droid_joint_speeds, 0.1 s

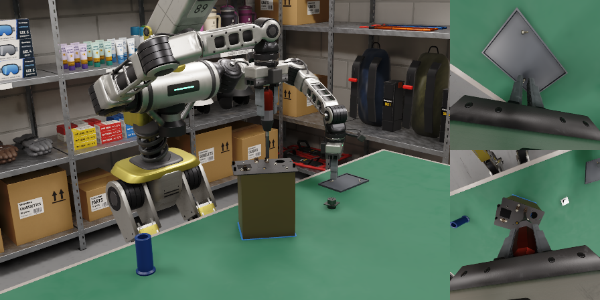R joints 117 3 -91 76 -64 97 -101, 411 49 1092, 0 -1 -100, 9 100 -1, 33. L joints 51 85 -73 106 -99 70 53, 343 434 789, 0 0 -100, 52 -86 0, 10. Torso joints 370. Base. Camera 1397 -947 1420, -73 62 -30, 66 75 -4

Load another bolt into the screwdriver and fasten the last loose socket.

[-0.03, 0.03, -0.01, 0.05, -0.02, -0.03, 0.01, 0.79, 0.00, -0.01, 0.00, -0.01, 0.00, 0.01, 0.00, 0.91, 0.000, 0.000, 0.000, 0.00]
